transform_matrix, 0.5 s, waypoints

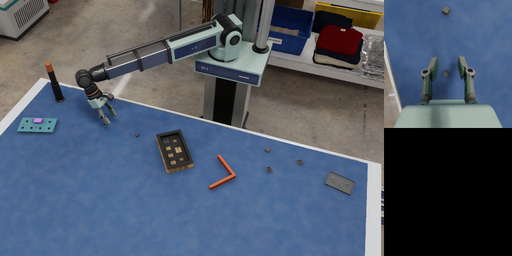R 548 -411 71, 4 44 -90, 100 -7 0, 43. Base. Camera 1594 343 1390, -63 -21 -75, -33 95 1
matrix: 0.062 0.997 0.035 0.548 0.896 -0.072 0.437 -0.411 0.439 0.004 -0.899 0.071; gripper: 0.043
base: 0.000 0.000 0.000

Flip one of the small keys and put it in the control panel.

matrix: 0.415 0.790 0.450 0.536 0.535 -0.613 0.582 -0.448 0.736 -0.001 -0.677 0.056
